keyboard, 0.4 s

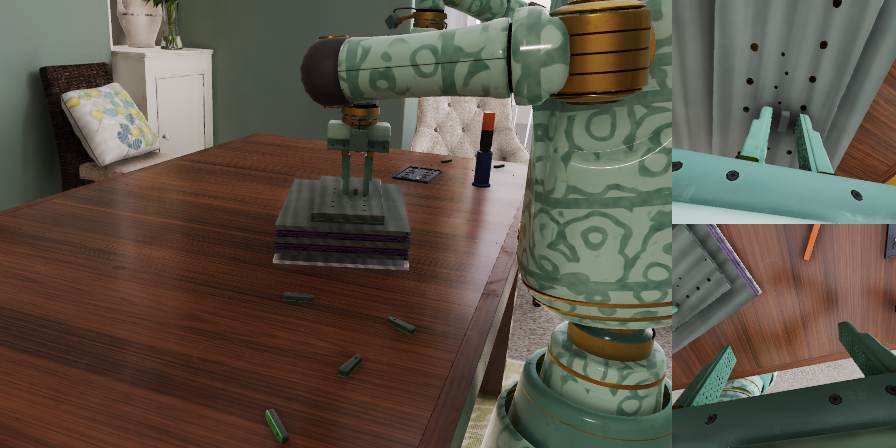R 188 130 1311, 0 100 0, 37 0 93, 110. L 49 295 1114, 0 100 0, 100 0 -4, 26. Base. Camera 391, 1 31 95, 100 -4 0

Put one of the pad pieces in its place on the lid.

L> d1 r10
